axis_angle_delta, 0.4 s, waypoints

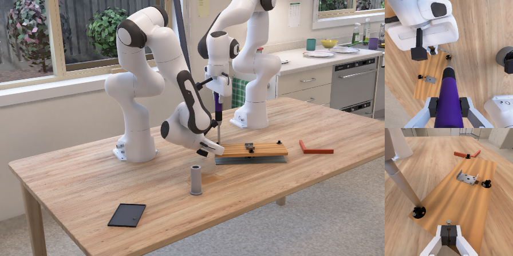R 332 -127 68, 8 88 -47, 100 -9 0, 2. L 281 -76 265, 0 -1 -100, -97 26 0, 30. Camera 1762 -1279 768, -77 55 -31, 59 81 -2

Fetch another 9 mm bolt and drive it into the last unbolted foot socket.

right position: 0.0 0.1 -0.3; gripper: 0.0
left position: 0.0 0.0 0.1; rotation: 0.01 1.00 -0.03 0.3; gripper: 0.0
